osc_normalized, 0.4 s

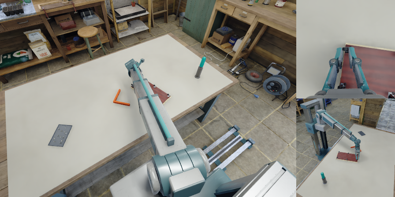R 798 -293 64, 27 -44 -86, -90 -44 -6, 14. Base. Camera 18 130 902, 51 -33 -79, -54 -84 0

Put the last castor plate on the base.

[-0.002, -0.006, -0.024, 0.002, -0.004, -0.003, 0.81, 0.000, 0.000, 0.000]
